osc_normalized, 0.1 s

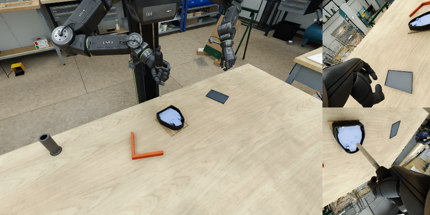R 501 -191 255, 93 -28 -22, 15 87 -47, 0, tips 32 54 86, 16 30 59, 5 29 59, -8 25 56, -19 29 52. L 430 233 151, 1 -1 -100, -94 33 -1, 5, tips 15 -27 90, 15 -52 92, 6 -37 62, -8 -34 55, -18 -33 50. Base. Camera 946 -444 617, -63 34 -70, 49 87 -1

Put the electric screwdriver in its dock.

[0.002, 0.000, -0.001, 0.000, 0.000, 0.000, 1.00, 0.000, 0.000, 0.000, 0.000, 0.000, 0.000, 0.000, 0.000, 0.000, 0.000, 0.000, 0.000, 0.000, 0.000, 0.000, 0.003, -0.002, -0.001, 0.000, 0.000, 0.000, 0.86, 0.000, 0.000, 0.000, 0.000, 0.000, 0.000, 0.000, 0.000, 0.000, 0.000, 0.000, 0.000, 0.000, 0.000, 0.000, -0.002, -0.150, 0.000]
